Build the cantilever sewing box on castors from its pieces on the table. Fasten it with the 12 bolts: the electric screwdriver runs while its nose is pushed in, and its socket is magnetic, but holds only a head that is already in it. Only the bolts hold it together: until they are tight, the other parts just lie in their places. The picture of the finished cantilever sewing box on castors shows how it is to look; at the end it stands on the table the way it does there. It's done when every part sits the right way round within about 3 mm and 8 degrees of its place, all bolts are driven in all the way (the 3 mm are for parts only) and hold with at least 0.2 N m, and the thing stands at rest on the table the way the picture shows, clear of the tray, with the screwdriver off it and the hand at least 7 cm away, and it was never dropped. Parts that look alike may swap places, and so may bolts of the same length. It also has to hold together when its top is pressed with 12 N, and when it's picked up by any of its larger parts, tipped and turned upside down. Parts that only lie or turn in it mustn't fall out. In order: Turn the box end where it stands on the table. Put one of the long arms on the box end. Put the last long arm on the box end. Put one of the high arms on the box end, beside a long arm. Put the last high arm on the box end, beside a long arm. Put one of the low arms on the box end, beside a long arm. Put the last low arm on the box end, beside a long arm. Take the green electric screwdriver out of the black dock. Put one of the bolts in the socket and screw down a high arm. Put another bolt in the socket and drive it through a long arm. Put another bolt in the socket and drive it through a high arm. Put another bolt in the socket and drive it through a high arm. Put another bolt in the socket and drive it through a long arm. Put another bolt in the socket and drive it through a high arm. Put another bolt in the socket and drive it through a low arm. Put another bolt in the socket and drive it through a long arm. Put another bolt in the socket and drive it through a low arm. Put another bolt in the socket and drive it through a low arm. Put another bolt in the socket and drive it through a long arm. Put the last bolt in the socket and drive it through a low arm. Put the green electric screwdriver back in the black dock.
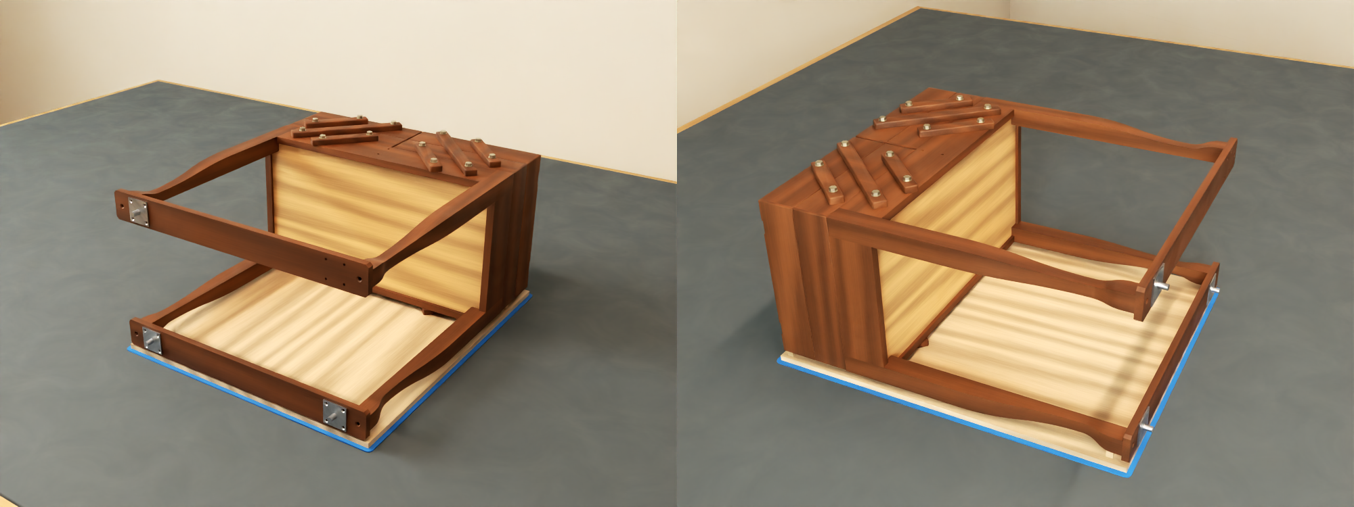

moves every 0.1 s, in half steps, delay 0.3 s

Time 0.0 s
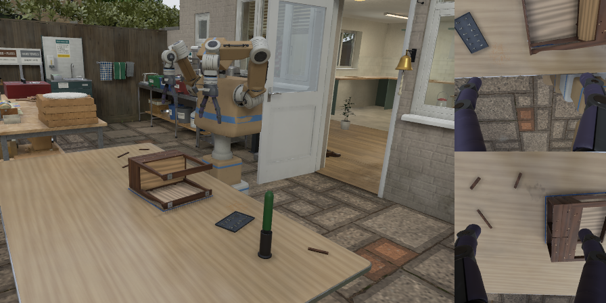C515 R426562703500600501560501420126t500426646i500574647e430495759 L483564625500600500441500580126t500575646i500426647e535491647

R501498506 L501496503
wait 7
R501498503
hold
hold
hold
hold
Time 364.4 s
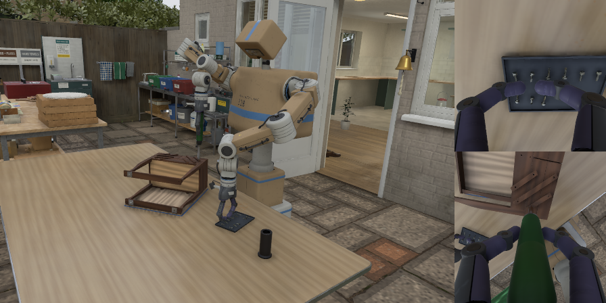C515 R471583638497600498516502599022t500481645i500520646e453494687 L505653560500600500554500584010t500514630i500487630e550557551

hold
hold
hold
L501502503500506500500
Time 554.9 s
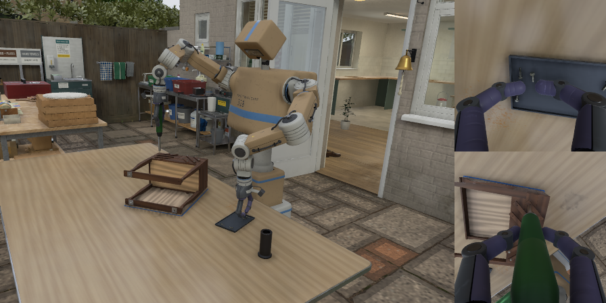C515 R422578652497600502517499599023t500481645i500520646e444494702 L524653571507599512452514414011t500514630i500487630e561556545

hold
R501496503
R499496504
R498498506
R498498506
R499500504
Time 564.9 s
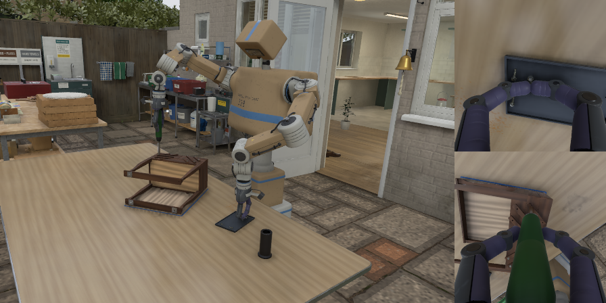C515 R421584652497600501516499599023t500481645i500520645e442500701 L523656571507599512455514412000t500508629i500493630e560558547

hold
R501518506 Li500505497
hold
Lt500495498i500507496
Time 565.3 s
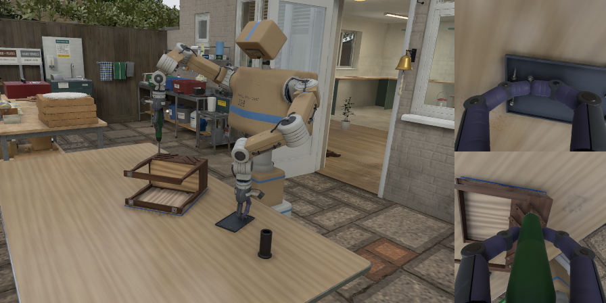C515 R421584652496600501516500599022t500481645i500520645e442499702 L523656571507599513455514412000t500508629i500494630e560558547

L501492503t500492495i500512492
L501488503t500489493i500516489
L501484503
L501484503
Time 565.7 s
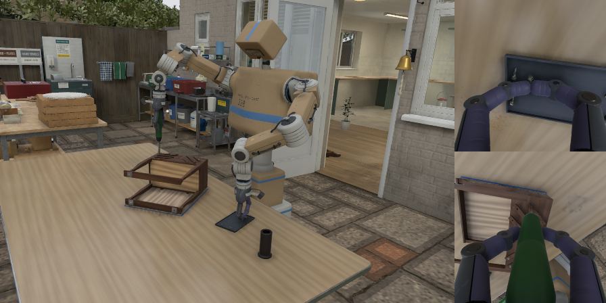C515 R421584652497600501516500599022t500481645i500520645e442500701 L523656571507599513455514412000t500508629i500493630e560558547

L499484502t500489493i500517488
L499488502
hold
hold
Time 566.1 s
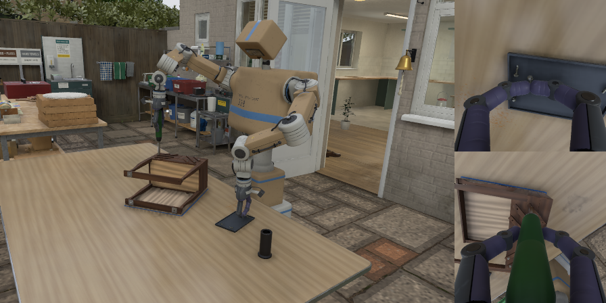C515 R421584652497600501516500599022t500481645i500520645e442500701 L523653571506599512456514412000t500507630i500493630e561557546

hold
hold
hold
hold
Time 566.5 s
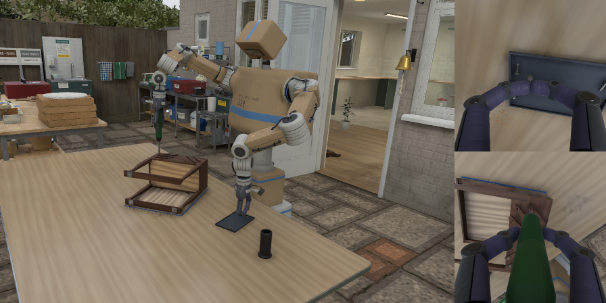C515 R421584652497600501516500599022t500481645i500520645e442500701 L523652571507599512456514412000t500507630i500493631e561556546

hold
hold
hold
hold
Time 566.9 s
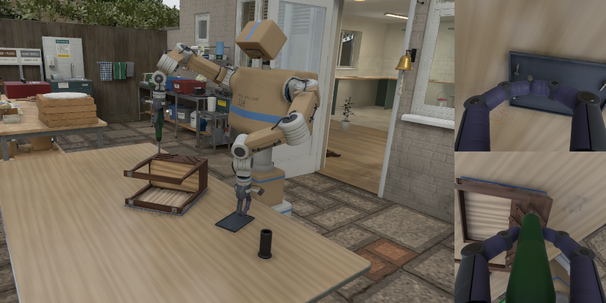C515 R421584652497600501516500599022t500481645i500520645e442500701 L523652571507599513456514412000t500507630i500493631e561556546

Rt500525489i500463481
Rt500519493i500471488
Rt500513496i500478493
R501512506t500510497i500483495
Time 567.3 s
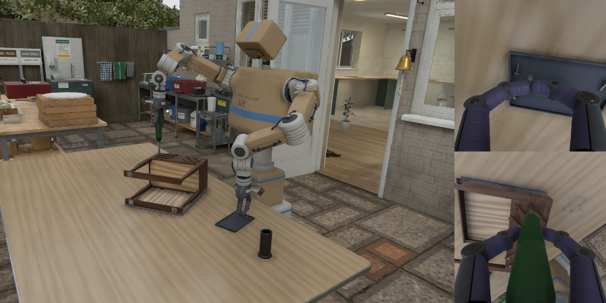C515 R421584652497600501516500599022t500481645i500520645e442500701 L523652571507599513456514412000t500507630i500493631e561556546

R501506506t500508498i500486496
R501498506t500507498i500488497
R502490504t500506499i500490498
R502492504501500498500t500505499i500492499
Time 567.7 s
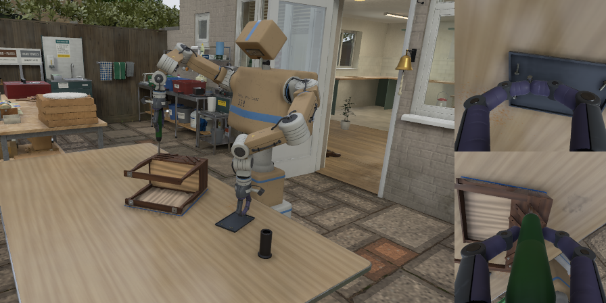C515 R421584652497600501516500599024t500480645i500521646e442499701 L523652571507599513456514412000t500507630i500493631e561556546

Rt500505499
R504500505501500496500t500504499i500493498
R502502504
hold
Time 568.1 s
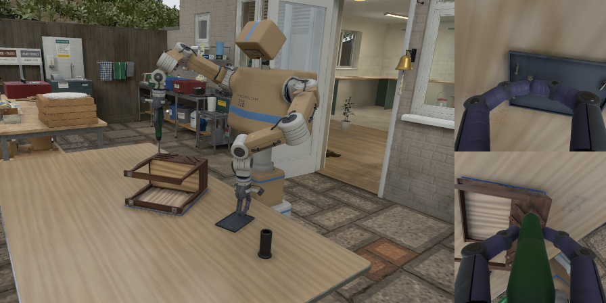C515 R421583652497600502517499599025t500480646i500521647e442499701 L522652571507599512455514412000t500507630i500493631e561556546

R502504504i500494499
hold
Rt500503499
hold
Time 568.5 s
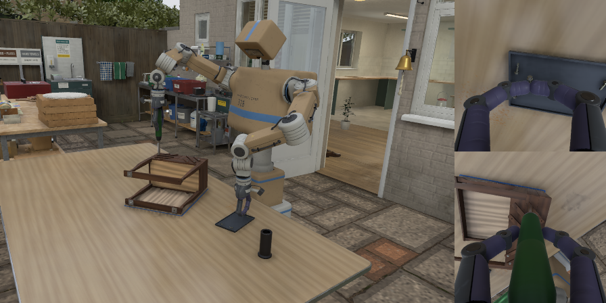C515 R421583652499600502516499599025t500479646i500521647e442499701 L523652571507599512456514412000t500507630i500493631e561556546

hold
hold
hold
hold
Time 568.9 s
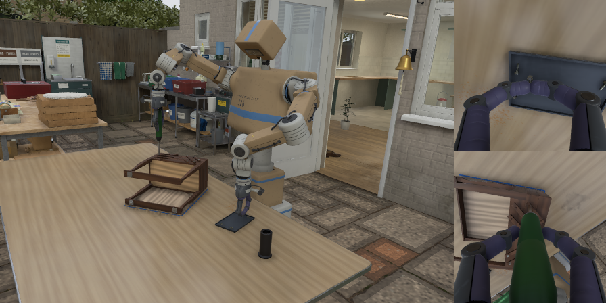C515 R421583653499600502516499599026t500479646i500522647e442499701 L523652571507599512456514412000t500507630i500493631e561556546

R503504502i500495498
Rt500501500i500498500
Rt500499500i500501500
Rt500497500i500503500
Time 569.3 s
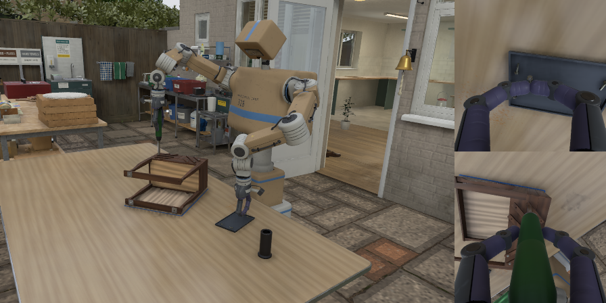C515 R421583653499600502516499599026t500479646i500521647e442499701 L523652571507599512456514412000t500507630i500493631e561556546

Rt500495500i500504500
Ri500504500
Ri500502500 Lt500489492
hold
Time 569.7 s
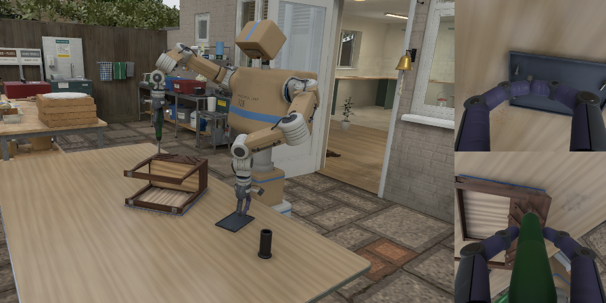C515 R421584653499600502516499599030t500477646i500523647e442499701 L523652571507599512456514412000t500507630i500493631e561556546

hold
hold
Rt500503500i500497500
Rt500505500i500495500
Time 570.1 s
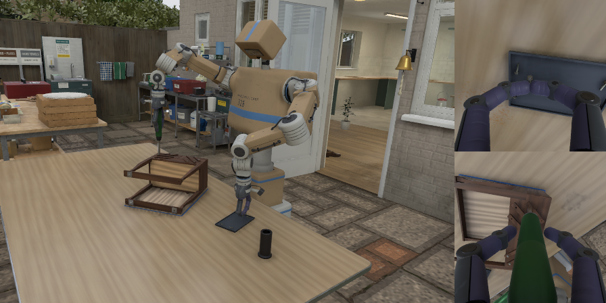C515 R421584653499600502516499599036t500474646i500526647e442499701 L523652571507599512456514412000t500507630i500493630e561556546

Rt500505500i500495500
Rt500505500i500495500
Rt500502500i500499500
Rt500508497i500487496
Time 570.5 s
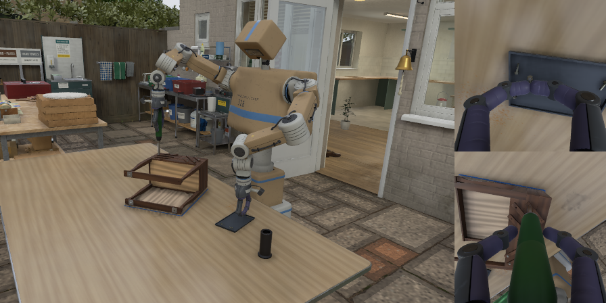C515 R421584653499600502516499599029t500477646i500523647e442499701 L523652571507599512456514412000t500507630i500493630e561556546

Rt500519492i500472488
Rt500528486i500460477
Ri500460477
Rt500528486i500460477
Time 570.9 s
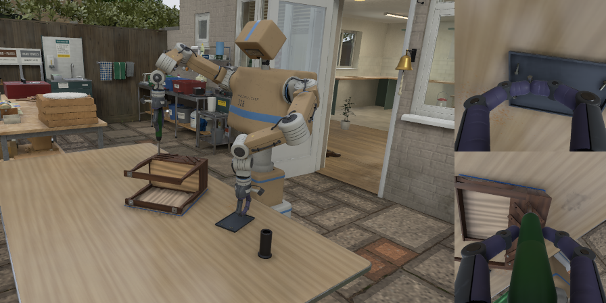C515 R421584653499600502516499599025t500480646i500521647e442499701 L523652571507599512456514412000t500507630i500493630e561556546

hold
hold
hold
hold
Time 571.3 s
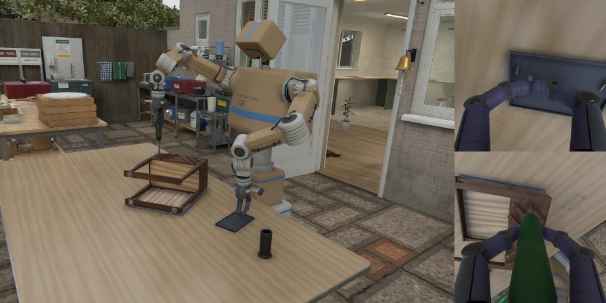C515 R421584653499600502516499599023t500481645i500520646e442499701 L523652571507599512456514412000t500507630i500493630e561556546

hold
hold
hold
hold
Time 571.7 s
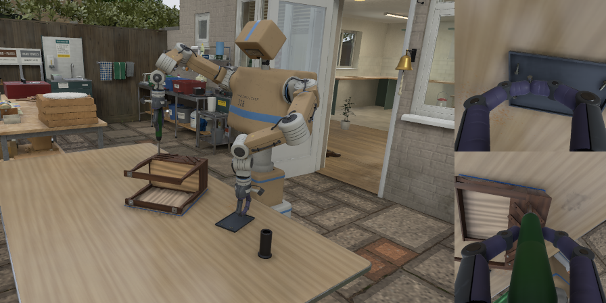C515 R421584653499600502516499599023t500481645i500520646e442499701 L523652571507599512456514412000t500507630i500493630e561556546

R501498503 L501490503
R501494503 L501482503500498500500
R501492503 L499476502502490501500
R503490502 L499476502503478502500
